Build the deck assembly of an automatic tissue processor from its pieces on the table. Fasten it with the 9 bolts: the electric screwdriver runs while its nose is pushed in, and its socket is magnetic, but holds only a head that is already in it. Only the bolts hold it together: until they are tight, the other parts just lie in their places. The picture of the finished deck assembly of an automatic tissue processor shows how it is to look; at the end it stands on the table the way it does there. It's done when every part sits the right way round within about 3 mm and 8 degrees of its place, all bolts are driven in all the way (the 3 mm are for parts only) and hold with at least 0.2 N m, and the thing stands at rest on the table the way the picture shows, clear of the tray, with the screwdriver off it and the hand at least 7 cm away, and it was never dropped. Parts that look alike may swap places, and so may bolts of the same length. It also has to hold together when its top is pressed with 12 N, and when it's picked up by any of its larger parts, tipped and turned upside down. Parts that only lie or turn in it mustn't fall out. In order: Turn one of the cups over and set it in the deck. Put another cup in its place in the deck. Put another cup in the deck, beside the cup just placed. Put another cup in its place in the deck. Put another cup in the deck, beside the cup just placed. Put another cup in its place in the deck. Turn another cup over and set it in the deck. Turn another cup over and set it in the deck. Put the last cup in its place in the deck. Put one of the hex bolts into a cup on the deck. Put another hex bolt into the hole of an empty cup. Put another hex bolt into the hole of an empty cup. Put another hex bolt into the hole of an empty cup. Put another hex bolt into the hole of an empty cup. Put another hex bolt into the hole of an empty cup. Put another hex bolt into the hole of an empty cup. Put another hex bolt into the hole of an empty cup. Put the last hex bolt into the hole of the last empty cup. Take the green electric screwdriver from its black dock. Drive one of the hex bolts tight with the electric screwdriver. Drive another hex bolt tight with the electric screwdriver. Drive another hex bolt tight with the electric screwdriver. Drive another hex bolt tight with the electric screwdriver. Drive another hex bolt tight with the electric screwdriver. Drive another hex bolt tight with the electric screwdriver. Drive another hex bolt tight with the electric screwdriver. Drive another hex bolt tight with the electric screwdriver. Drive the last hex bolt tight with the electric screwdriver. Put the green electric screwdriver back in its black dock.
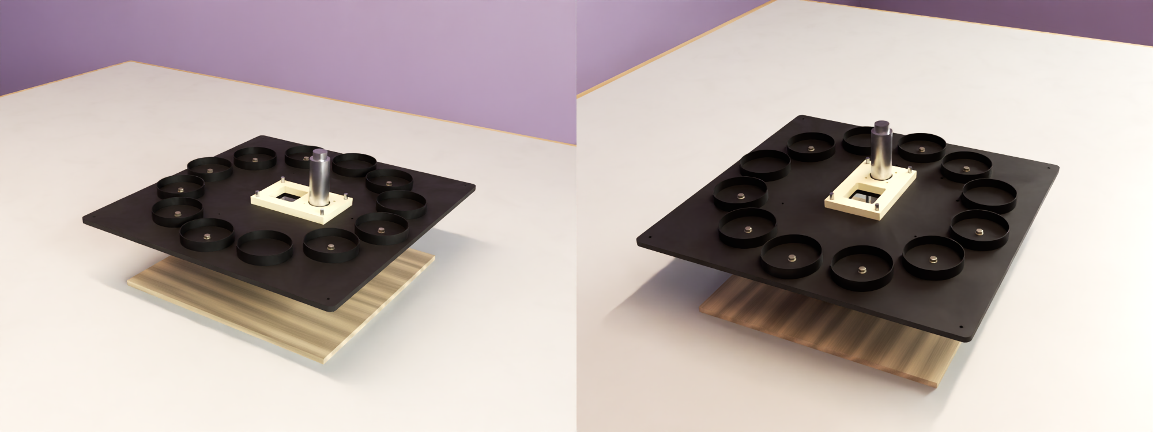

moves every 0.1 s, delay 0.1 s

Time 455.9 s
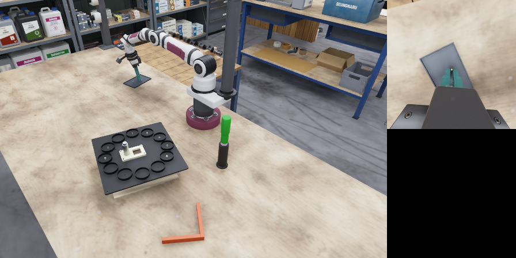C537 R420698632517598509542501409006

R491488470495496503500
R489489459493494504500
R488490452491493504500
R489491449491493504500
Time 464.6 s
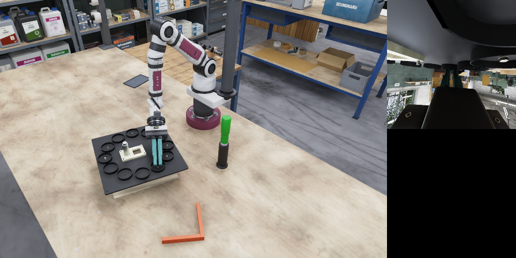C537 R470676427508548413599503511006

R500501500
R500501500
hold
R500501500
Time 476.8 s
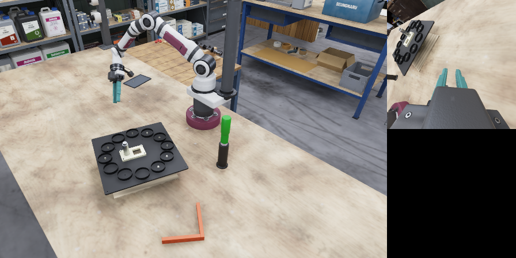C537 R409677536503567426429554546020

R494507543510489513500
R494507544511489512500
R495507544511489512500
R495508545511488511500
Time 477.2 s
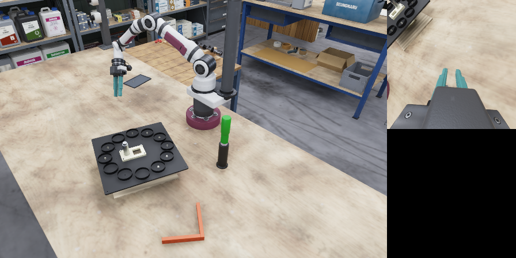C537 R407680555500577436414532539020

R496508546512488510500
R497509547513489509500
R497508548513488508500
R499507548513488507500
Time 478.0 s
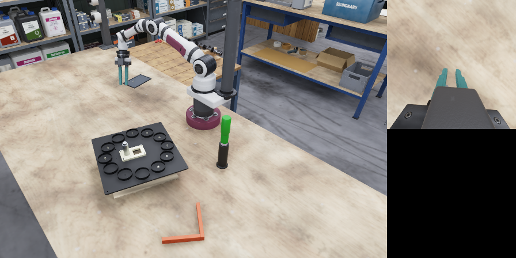C537 R406686596497594466400500509020

R505509549515488501500
R507510550515488499500
R508511547514489499500
R507512537512491498500
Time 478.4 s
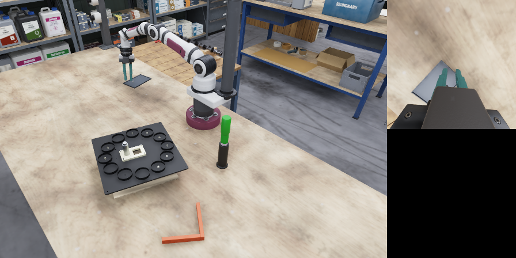C537 R408690617500599485400498491020

R504512526509493498500
R501510514
R500507506502499500500
hold
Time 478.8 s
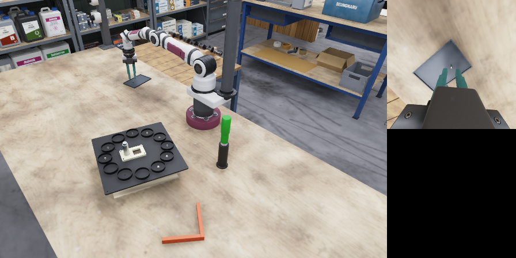C537 R410695629502600497402502481020

hold
hold
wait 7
R500500500500500500497
R500502499
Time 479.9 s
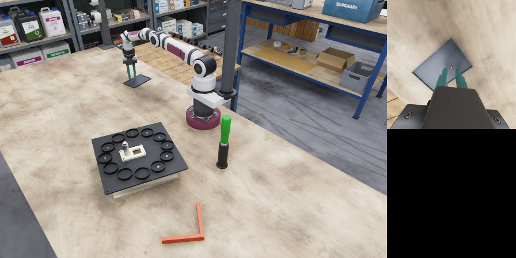C537 R410695630502600498402502481020

R500504499
R501505500500500500497
R501506500
R500506500500500500497
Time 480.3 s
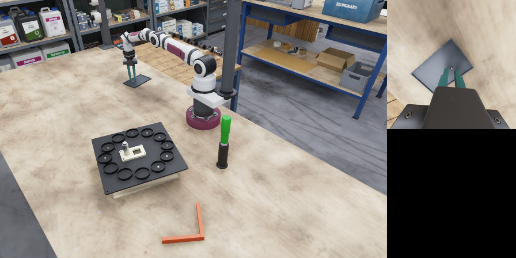C537 R410697629502600498402502481014

R500505500
R500504500
R500503500500500500497
hold
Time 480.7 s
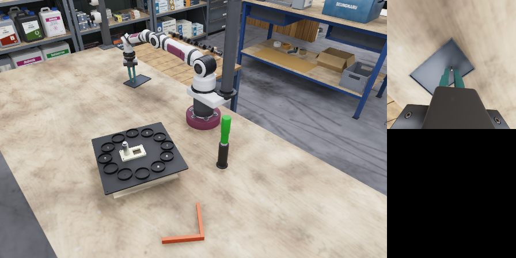C537 R411699629502600498402502481007

R500500500500500500497
hold
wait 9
R501500498500502500500
R502500497500504500500
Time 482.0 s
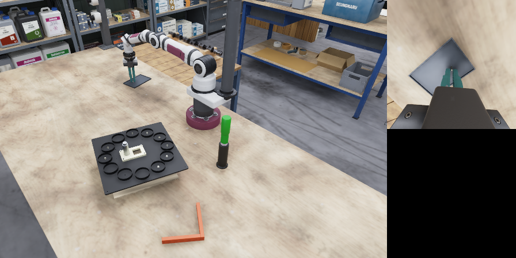C537 R411699629502600498402502481006

R503500495500507500500
R505500493500510500500
R506500493500511500500
R505500493500512500500
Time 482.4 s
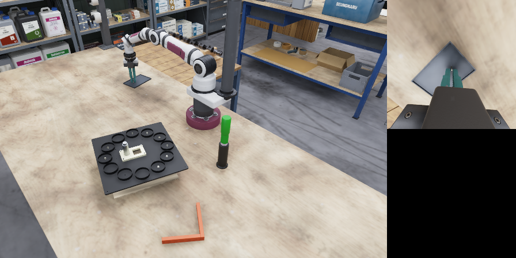C537 R412699627502600498400502491006

R505500493500512500500
R506500492499511499500
R505500493499509499500
R503500495500507500500
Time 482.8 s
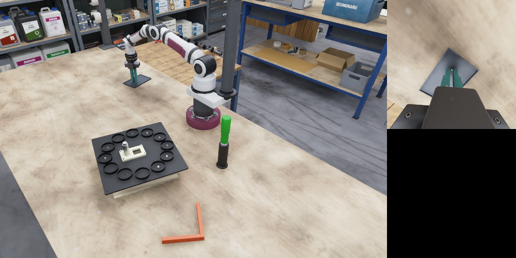C537 R414699624502600498400502508006

R502500497500504500500
R501500499500501500505
hold
hold
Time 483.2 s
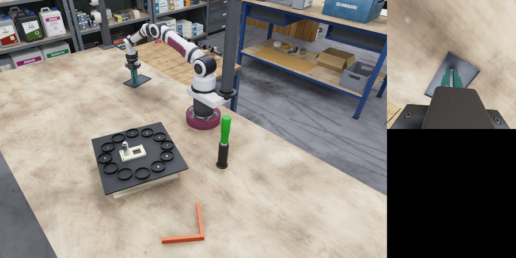C537 R415699623501600498401502515006

hold
hold
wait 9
R500499500500500500509
R500495500499500500500
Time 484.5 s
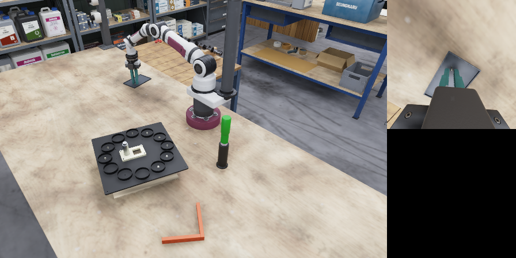C537 R415699623502600497401502515011

R499491500498499500500
R499490501496496500500
R500492500492494501500
R500495500491493501500
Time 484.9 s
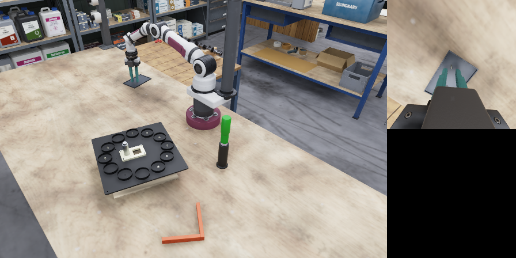C537 R415696623502600493401502511020

R499499500491493501500
R500501500493494501500
R500501500496497501500
R500501500498499500500
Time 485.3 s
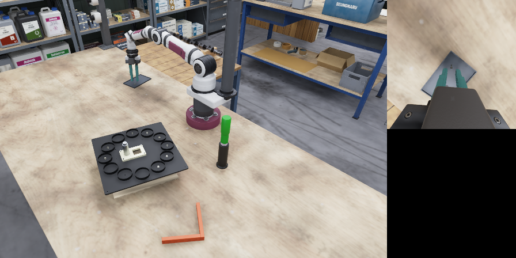C537 R415695623501598482400502502020

hold
R500500500
hold
hold
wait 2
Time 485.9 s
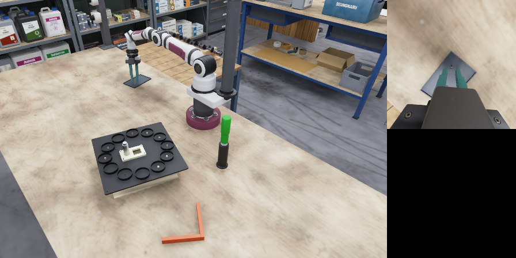C537 R415695623502598480400502501020

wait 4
R500501500500500500494
R500503500
R500505500500501501494
R501506500
R501506500500501500500
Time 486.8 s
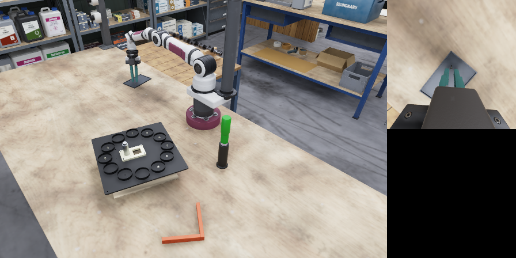C537 R415696623501598480400501502012

R500506500
R500505500
R500504500
hold
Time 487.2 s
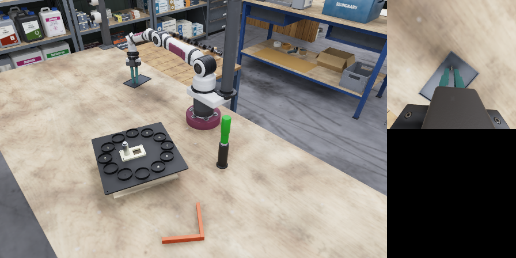C537 R415699623501598480400501502012

R500501500
R500501500500500500496
hold
R500501499500500500497
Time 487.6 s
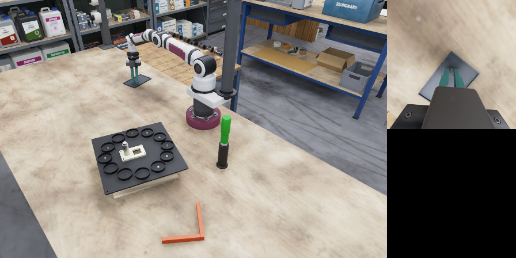C537 R415699623501598480400501502008

hold
hold
R500501500
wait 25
R500500500
R500498500
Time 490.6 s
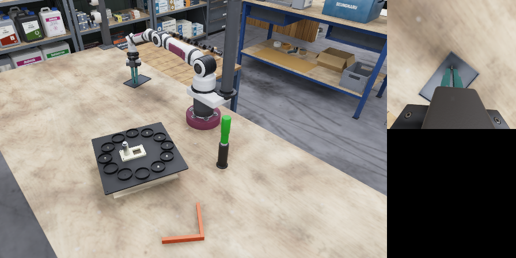C537 R415699623501598480400501502006

R500494499
R501490496500501499500
R501489489501503498500
R501490481501505496500
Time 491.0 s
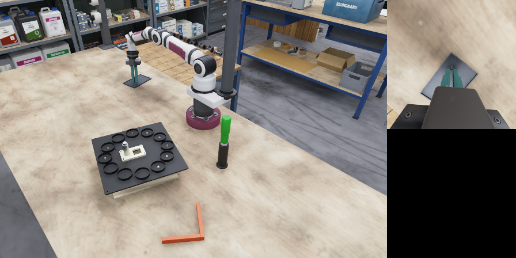C537 R415696621502598481400502504006

R503490472502507494500
R506490465503509493500
R507490457503511491500
R507488452503513490500
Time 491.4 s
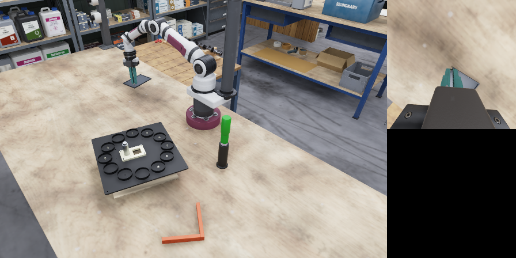C537 R417692608508598484402510516006

R507487450503514489500
R507487448503514488500
R506486447503513488500
R506486447503513488500
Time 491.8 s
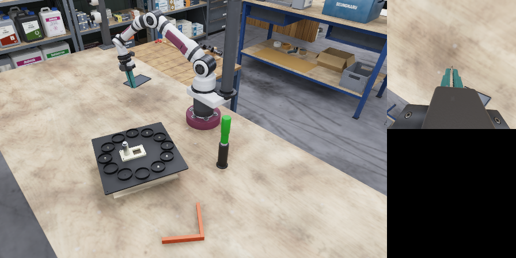C537 R420687586520597488410523536006

R507487447503514488500
R507488447503514489500
R507488448503514489500
R507488449503514488500
